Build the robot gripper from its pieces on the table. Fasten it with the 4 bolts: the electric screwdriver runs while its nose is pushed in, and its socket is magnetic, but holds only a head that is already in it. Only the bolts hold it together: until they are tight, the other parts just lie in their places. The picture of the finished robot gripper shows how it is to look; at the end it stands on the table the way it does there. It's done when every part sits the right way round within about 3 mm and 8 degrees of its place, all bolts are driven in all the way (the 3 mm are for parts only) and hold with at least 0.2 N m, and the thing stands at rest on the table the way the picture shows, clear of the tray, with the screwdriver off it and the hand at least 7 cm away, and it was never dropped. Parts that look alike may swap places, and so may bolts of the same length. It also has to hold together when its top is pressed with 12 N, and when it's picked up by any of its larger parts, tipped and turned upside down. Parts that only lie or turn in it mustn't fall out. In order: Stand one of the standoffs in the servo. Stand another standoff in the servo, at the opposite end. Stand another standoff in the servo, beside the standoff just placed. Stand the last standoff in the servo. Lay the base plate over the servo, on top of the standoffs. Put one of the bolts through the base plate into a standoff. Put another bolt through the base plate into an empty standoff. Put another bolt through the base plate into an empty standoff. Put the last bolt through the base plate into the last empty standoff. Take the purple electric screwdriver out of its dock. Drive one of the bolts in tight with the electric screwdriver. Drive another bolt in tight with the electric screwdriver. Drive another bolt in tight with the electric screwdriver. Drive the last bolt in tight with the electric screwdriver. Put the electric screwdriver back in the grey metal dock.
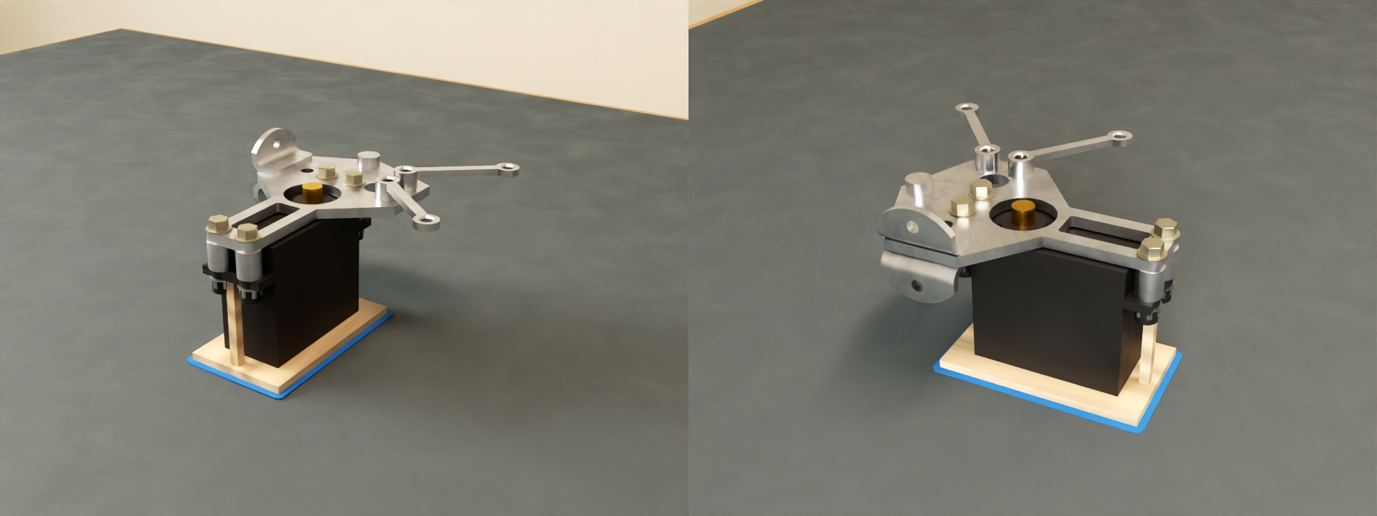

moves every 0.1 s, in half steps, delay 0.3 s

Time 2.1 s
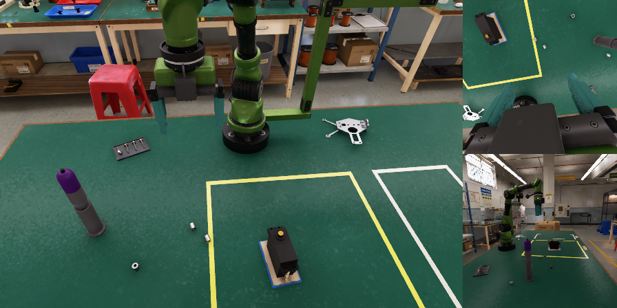C543 R483586360500600500400500491094e508542432

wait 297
R497504498500500500460
R488518488500500500460
R477538477500500500460
R466558463500500500460
R457572455500500500460
R453580451
R450582451
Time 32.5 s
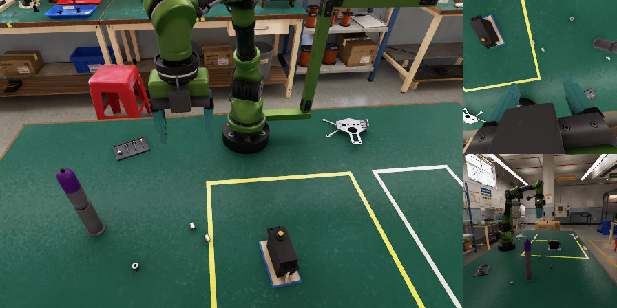C543 R478593355500600500400500491062e506543427

R449582453
R446582454
R444580457
R446582458
R448584462
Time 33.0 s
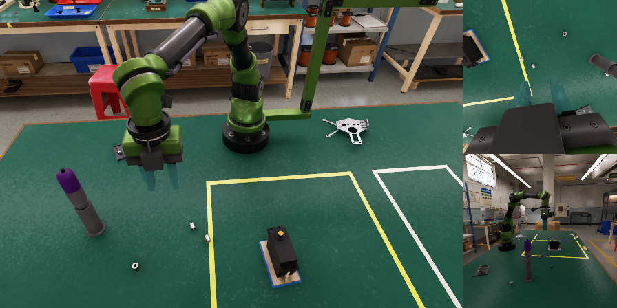C543 R467612344500600501400500491036e500550415

R452586464
R452588467
R454590468
R460590474
R469586481
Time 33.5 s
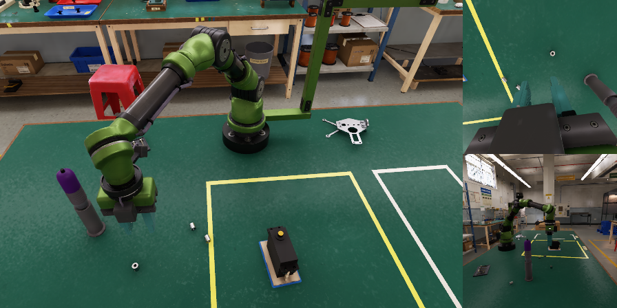C543 R452637332500600501400500491036e488566399

R483568490
R493546496
R500524500
hold
hold
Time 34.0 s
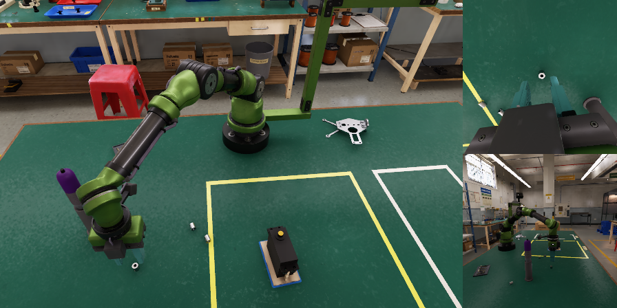C543 R445657328500600501400500491036e483579393

hold
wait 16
R498502499500500500495
R499516495
R496532491500500500495
R499542490
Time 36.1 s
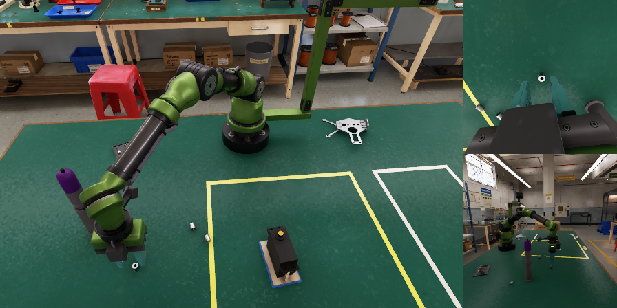C543 R445658328500600500400500491036e483578393

R500542493500500500495
R500534496
R498522499
R498510499500500500506
hold
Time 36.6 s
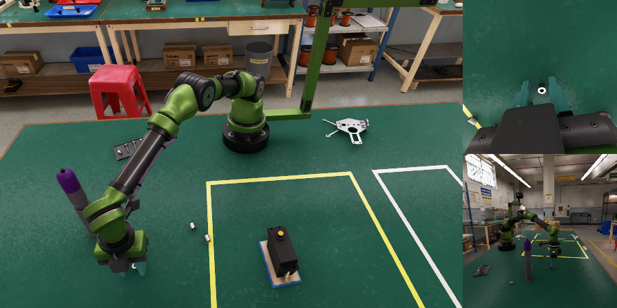C543 R445667326500600501400500490030e481585390

R500500500
R500500500500500500495
R500500500
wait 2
R500500500500500500495
hold
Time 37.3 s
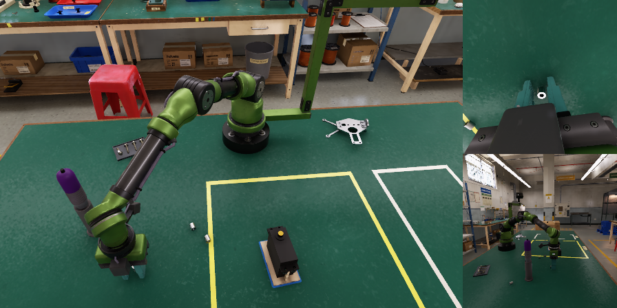C543 R444669326500600501400500490026e481586390

R500500500500500500495
hold
R500500500500500500496
hold
R500500500500500500496
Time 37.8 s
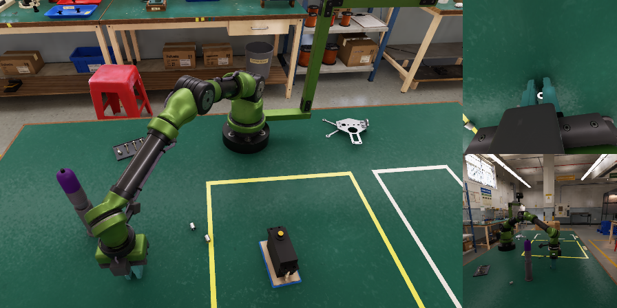C543 R444669326500600501400500490014e481586390

R500500500500500500504
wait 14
R500490500
R500476500
R505456499
R518436494
R540428484
R568430473500498500500
R587442468500496500500
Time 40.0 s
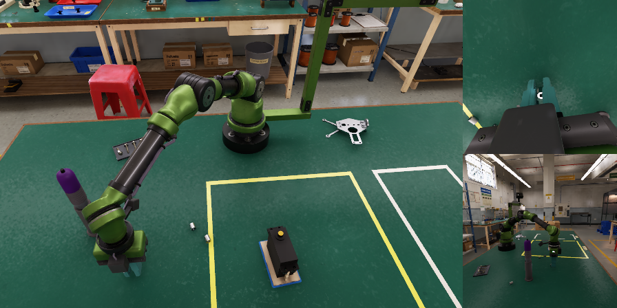C543 R445664326500600500400500491013e482583390

R594450468
R596460472500498500500
R600464474500498500500
R601468479500496500500
R602468482
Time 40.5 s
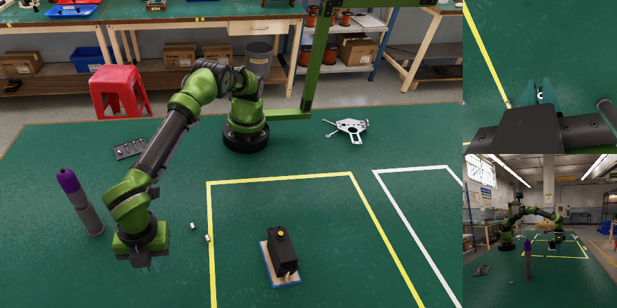C543 R463647320500600500401500489013e492575390

R605472489501496498500
R608476495
R610482499500498500500
R612488500500496500500
R610494503
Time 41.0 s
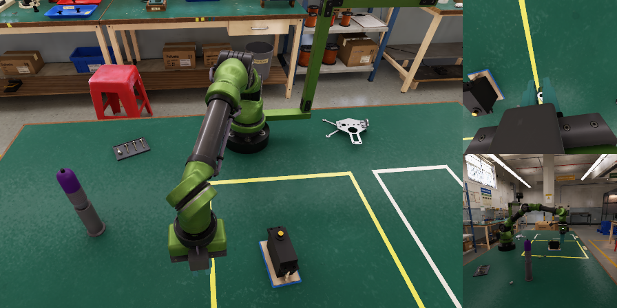C543 R490638315500600500401500486013e505571390

R606502510500496500500
R598514512
R586528512
R558538509499498497500
R527542505
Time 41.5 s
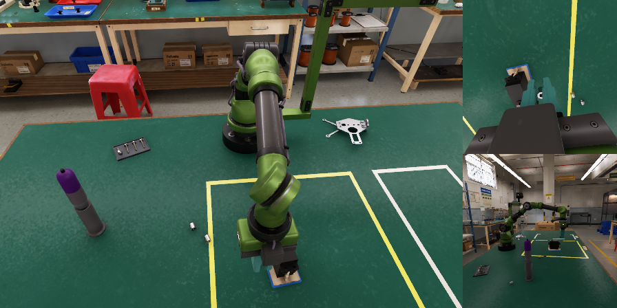C543 R519636316499600500401499483013e518567393

R506530501500500500500
R502514501
hold
hold
hold
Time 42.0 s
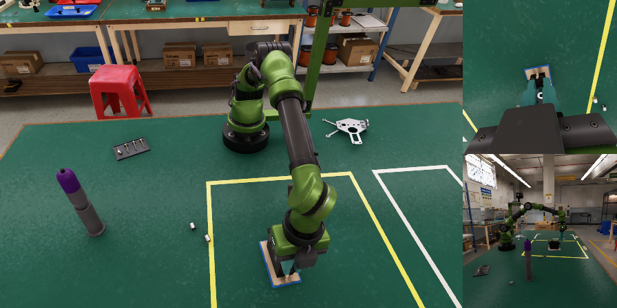C543 R532644318500600500402500482013e523567393

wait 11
R500510500500498500500
R502522501500496500500
R502530501
R499530502
R499526502
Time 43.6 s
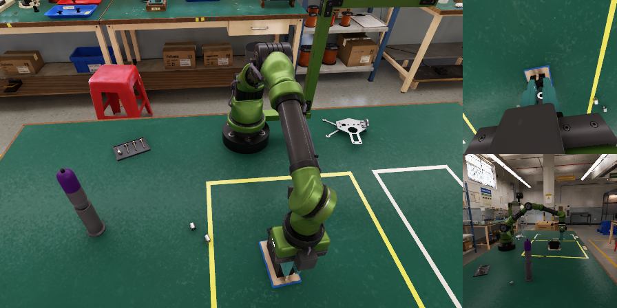C543 R532647318500600500402500481013e523568392

R500518500
R500510500
R500504500
hold
hold
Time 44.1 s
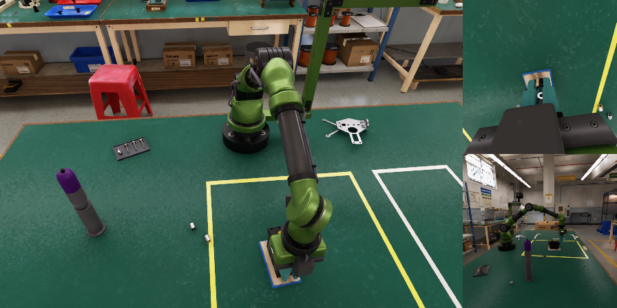C543 R532652318500600500402500480013e523569391

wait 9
R500504500500500500514
R500504500500500500507
hold
hold
hold
hold
R500498500
R500490500
R500478500
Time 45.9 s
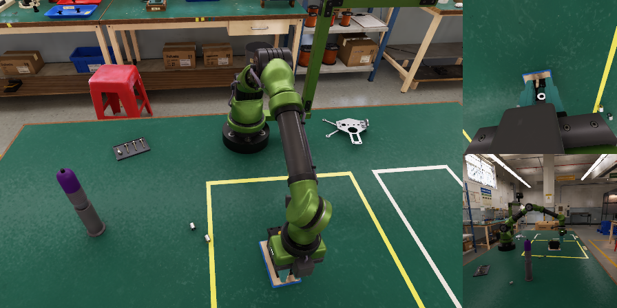C543 R532653318500600500402500480020e523569391

R500466500
R500458500
R500460500
R500468500
R500482500
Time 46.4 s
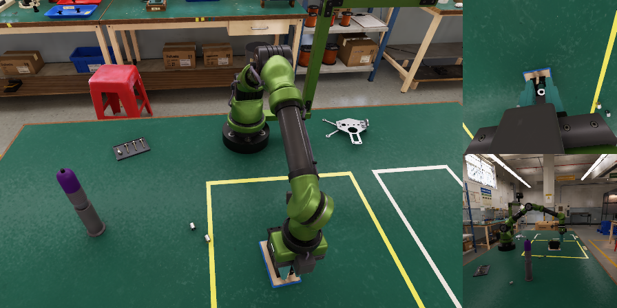C543 R532648318500600500402500480020e523567393

hold
hold
hold
hold
hold
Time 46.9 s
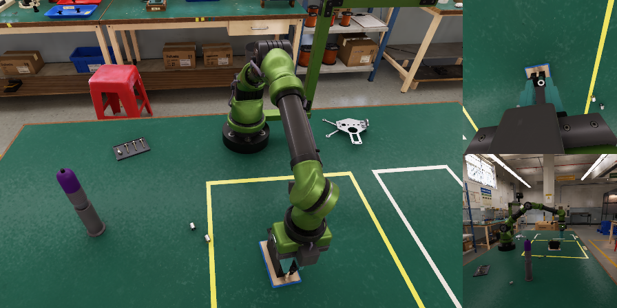C543 R532642318500600500402500480020e523566393

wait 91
R492500502504498500516
R473498507516494505500
R445496514530492509500
R422496525543490510500
R407498535549488511500
R405508541552486515500
R407518546552486515500
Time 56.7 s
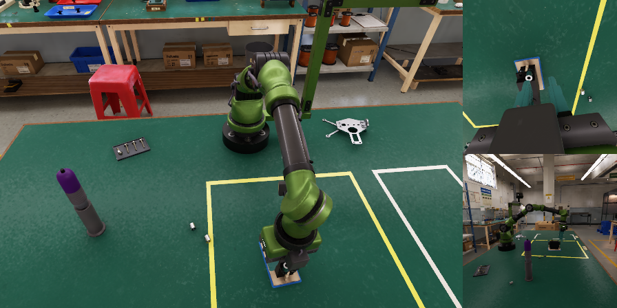C543 R524641320495599515403499476036e522571390

R406528551549488516500
R409536555546488516500
R416542559544488517500
R423546561542490516500
R432548562534492513500
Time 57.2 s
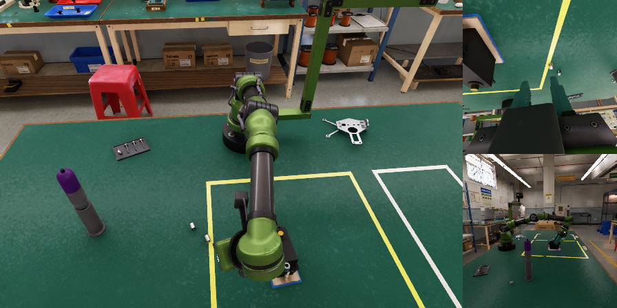C543 R497646333477578558407500464036e516596377

R444548562524494510500
R463540550512496507500
R481528535503498502500
R491514518
hold
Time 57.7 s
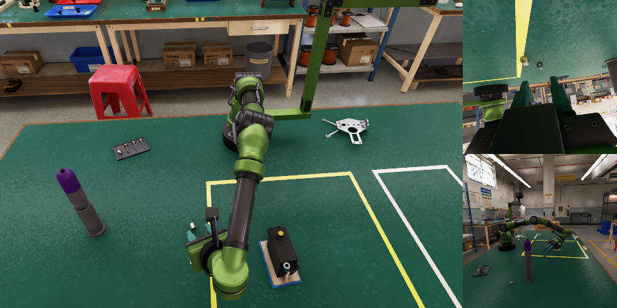C543 R481657348466558574409500458036e514599377

hold
hold
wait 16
R500502504500500500495
R493510515500502500500
R486518527500504500495
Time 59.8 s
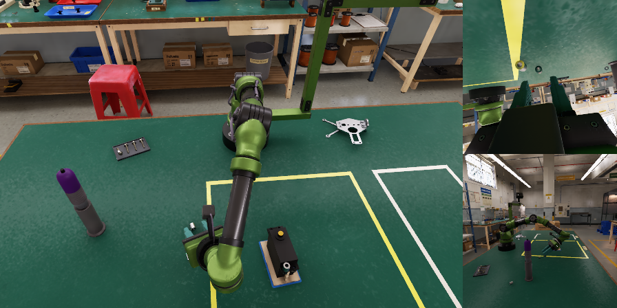C543 R479660351465557574410500457036e513595378

R485522533
R488522532500502500495
R490518524
R492512516
R498504508500498500505
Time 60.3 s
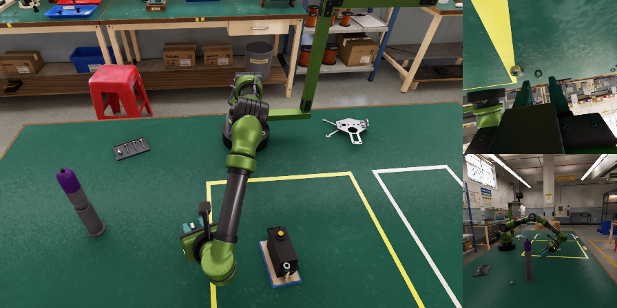C543 R476665357467557575409500459031e511591379

hold
R501500498500500500500
R500500500500500500495
Re492498502
R500500500500500500495
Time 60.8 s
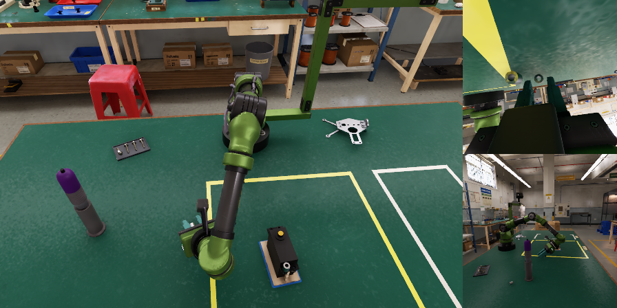C543 R475666359466557575409500459026e511590379

hold
R500500500500500500495
hold
R500500500500500500496
hold
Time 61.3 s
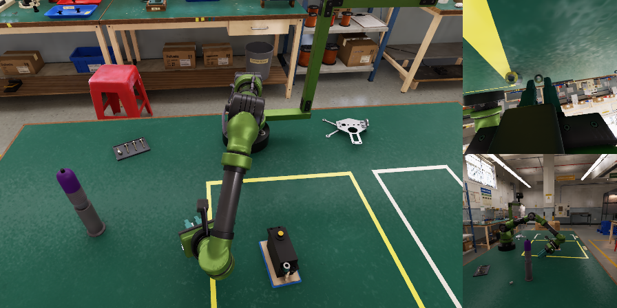C543 R475666360466557575409500459014e510590380

R500500500500500500496
R500500500500500500504
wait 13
R500492500
R500478500
R504456498496500500500
R510436495489498496500
R532430486472494485500
R557436479453490477500
R571448475440490471500
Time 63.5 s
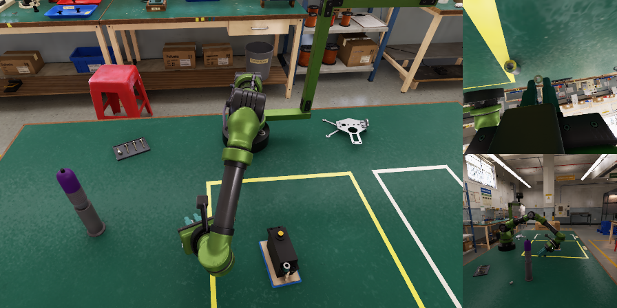C543 R475661359466558574409500459013e510586381

R577460474436488466500
R578468475437488465500
R577472476438488463500
R578478479438488463500
R581482481439488461500
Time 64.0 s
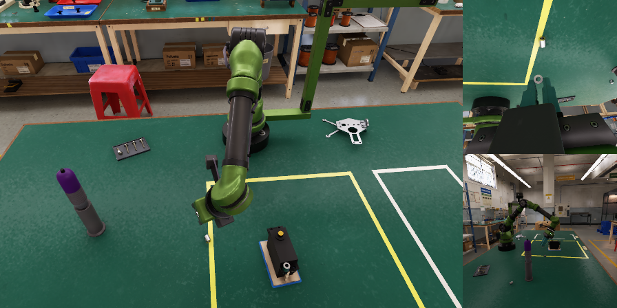C543 R490646354478589540413500451013e510559400

R584488485441486458500
R582494488441486458500
R571504491448488462500
R558516493457490467500e464500518
R540528496470494477500
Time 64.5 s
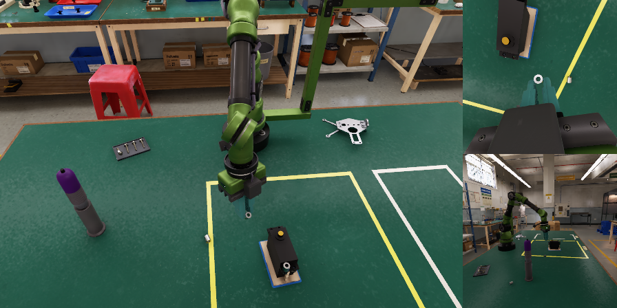C543 R512641350511598485419501441013e508544425

R519536500484498488500
R507530500
hold
hold
R500500500
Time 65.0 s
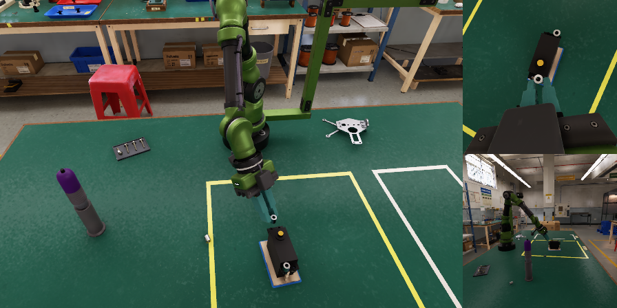C543 R525647349537582456424500435013e499544428

hold
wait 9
R498512499
R498524496
R497528498
R498522499
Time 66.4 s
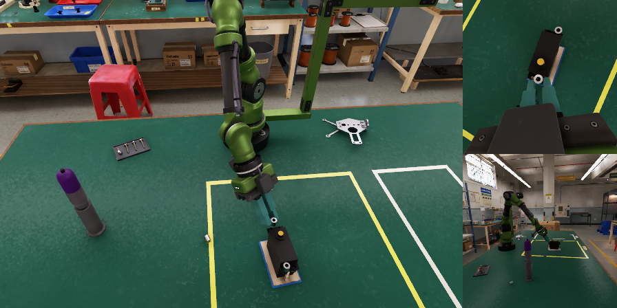C543 R525648349537582456424500435013e499544427

R500514500
hold
hold
hold
hold
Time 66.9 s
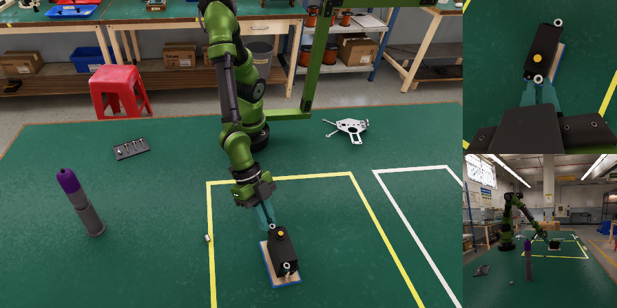C543 R525653348537582456424500435013e494547423

hold
hold
hold
hold
hold
hold
hold
hold
R499500502
R498502503
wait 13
R500502500500500500514
R500502500500500500507
hold
hold
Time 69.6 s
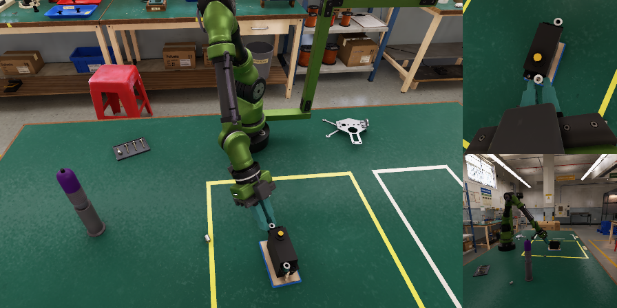C543 R525653348537582456424500435013e494547424

hold
hold
R500498500
R500490500
R500480500
R500468500
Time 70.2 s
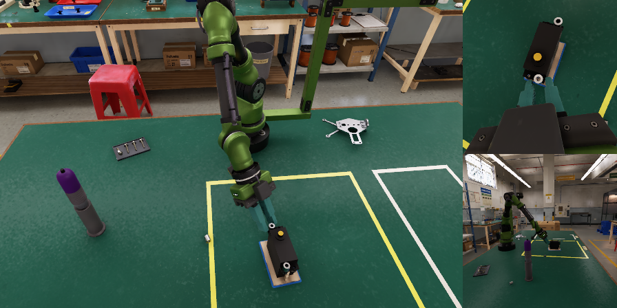C543 R525654348537582456424500435020e494547423

R498460499
R498462499
R500470500
R500482500
hold
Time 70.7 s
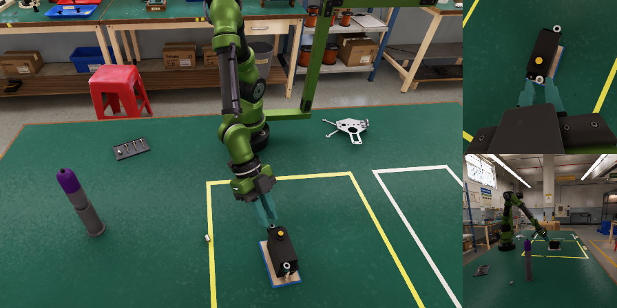C543 R524646348537582456424500435020e500544429

hold
hold
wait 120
R497500501502504501500
R487500502507518504500
R477500503514532508516
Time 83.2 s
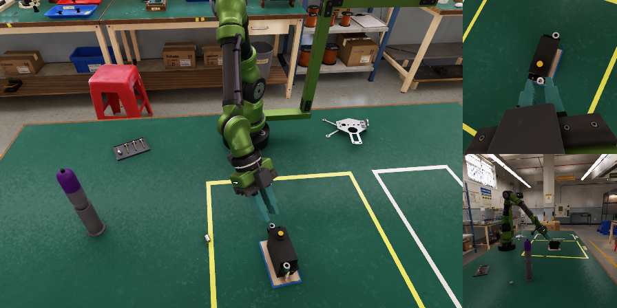C543 R524643348537582456424500435020e502543431

R468500506520544510500
R463498508522552511500
R460500508524558510500
R461500511526562507500
R460500516528564503500
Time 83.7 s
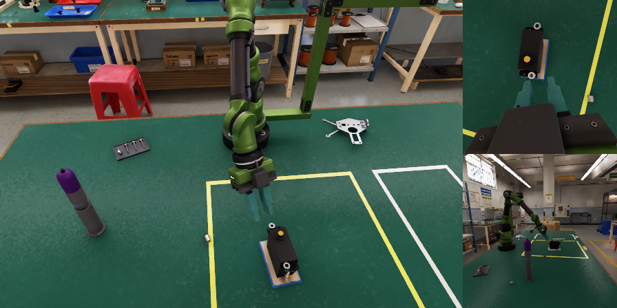C543 R519643349521588458410501457034e507542432

R459500517529564501500
R462500517532566498500
R465502519529566494500
R467502520528564491500
R470504519527564486500
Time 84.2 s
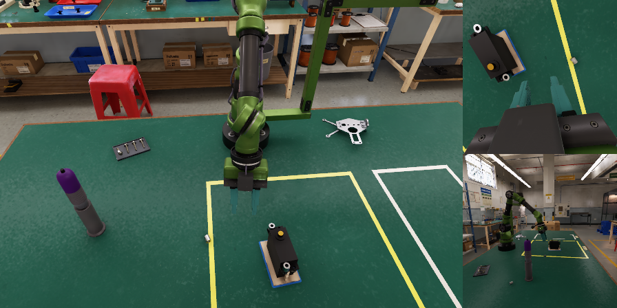C543 R507643353497598480402501518036e513542429

R473504518525564482500
R475504518523564481500
R477506514521564477500
R478508513519564476500
R478508513515564474500
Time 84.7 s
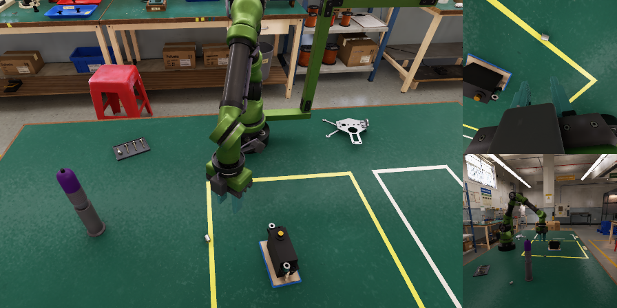C543 R500644358504600503425501566036e512545422

R481510512512564472500
R479510511508564472500
R481510508503564472500
R481512505500564469500
R481512505497564470500
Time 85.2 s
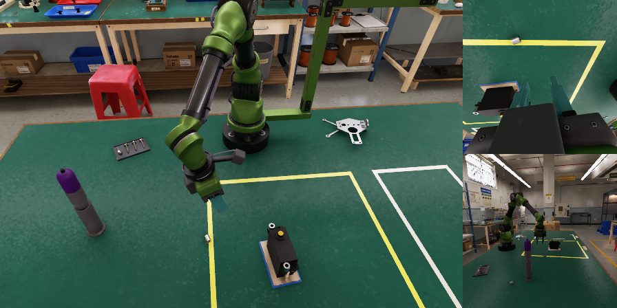C543 R495646361531595508476500597036e505548416

R479512504494564471500
R481514500490564473500
R479518499488564474500
R476518497482564475500
R476520493479564476500
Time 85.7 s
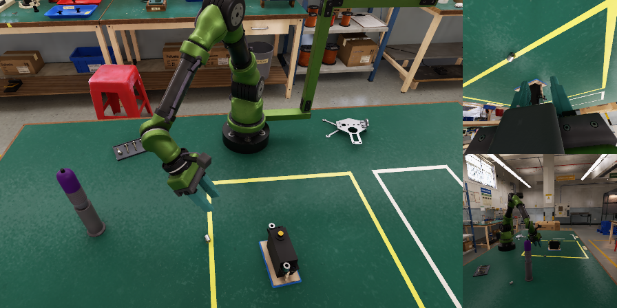C543 R490649363553582480535500594036e498549417

R477522488477564479500
R481526481480558483500
R487528476481548489500
R497528475490530494500
R505522477
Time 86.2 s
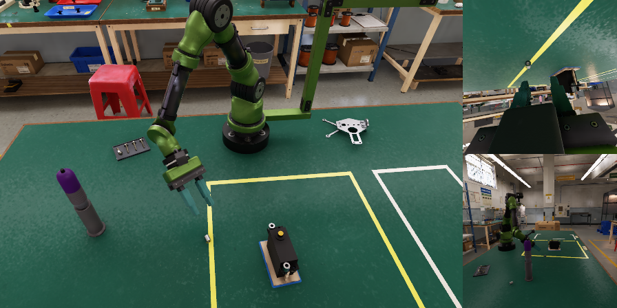C543 R483655360543562434584500555036e489551419

R508512484498502499500
R502504492
hold
hold
hold
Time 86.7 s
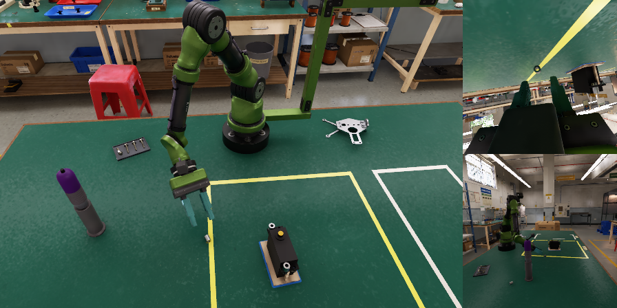C543 R484660355536557426590500543036e487555414

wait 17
R501504494500500500495
R503514483
R507522474500498500495
R510524471e490520478
R511522474499500502495
R508516479
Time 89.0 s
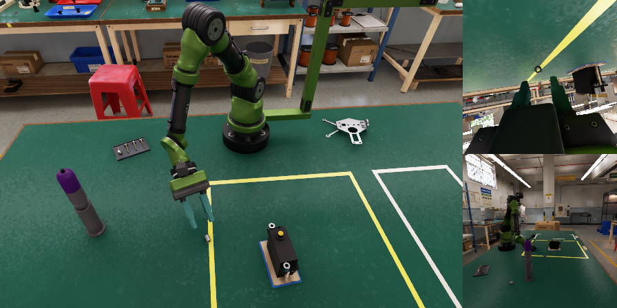C543 R484662353536557426590500544034e486557411

R507508488
hold
hold
R500500500500500500495
hold
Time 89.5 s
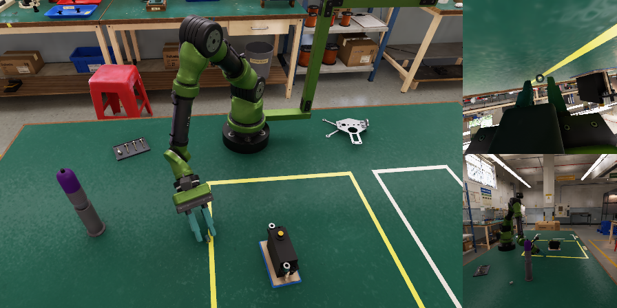C543 R486666348536557426590501544026e485560408

R500500500500500500495
hold
R500500500500500500495
hold
R500500500501500498496
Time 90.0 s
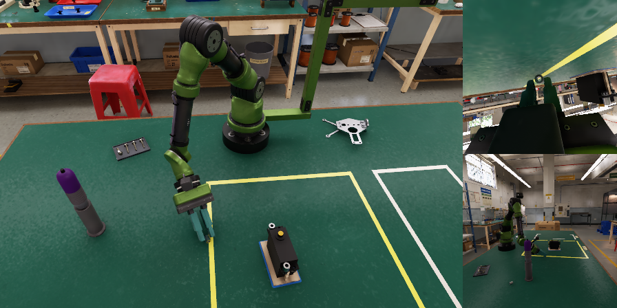C543 R487666348536557426590501544016e486560408

hold
R500500500500500500496
R500500500499500502504
hold
hold
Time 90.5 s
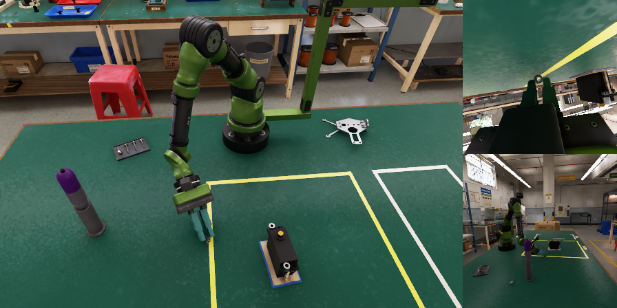C543 R487666347536557426590500544013e485560408

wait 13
R500492500
R500480500
R504458500504494500500
R513436501510484503500
R529432499517468510500
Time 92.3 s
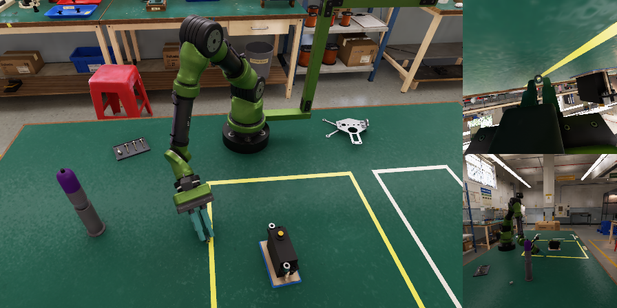C543 R487665347536557426590500544013e486559409

R544444501526450518500
R549458504531440526500
R547468507530438532500
R543474510526438534500
R543476510522438537500
